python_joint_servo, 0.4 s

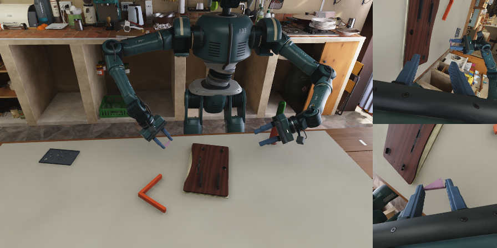R joints 75 74 -109 98 -59 49 -28, 385 -302 858, 0 56 -83, 52 -71 -48, 39. L joints 59 42 -77 80 -47 57 1, 486 76 939, -9 -87 -48, -12 -46 88, 54. Torso joints 449. Base. Camera 1274 -316 1543, -83 10 -55, 10 99 2
right.servo_j([1.310, 1.284, -1.894, 1.714, -1.028, 0.850, -0.495])
right.gripper.move(0.039)
left.servo_j([1.038, 0.732, -1.340, 1.398, -0.828, 0.996, 0.009])
left.gripper.move(0.054)
torso.move(0.449)
base.move(0.000, 0.000, 0.000)

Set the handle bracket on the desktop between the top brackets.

right.servo_j([1.225, 1.105, -1.810, 1.668, -0.810, 0.763, -0.878])
right.gripper.move(0.033)
left.servo_j([1.009, 0.623, -1.353, 1.339, -0.835, 0.932, 0.029])
left.gripper.move(0.042)
torso.move(0.446)
